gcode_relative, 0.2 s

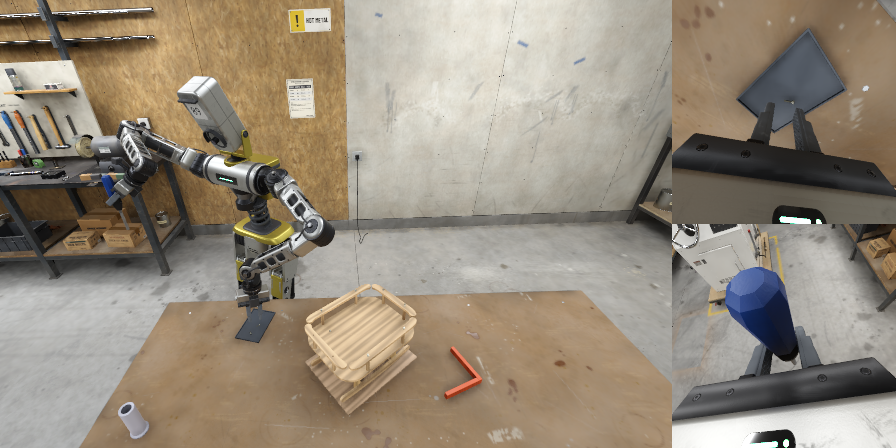R 403 -305 438, 43 -67 -60, -84 -54 0, 32. L 332 273 52, 14 2 -99, -79 61 -10, 27. Base. Camera 880 1003 944, -72 -47 -51, -52 85 -4

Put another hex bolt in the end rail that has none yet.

T1 G91 G1 X0.0 Y0.0 Z0.0 A0.0 B0.0 C0.0 S21.9
T2 G91 G1 X1.2 Y-1.9 Z2.3 A2.4 B-7.9 C-10.0 S22.1
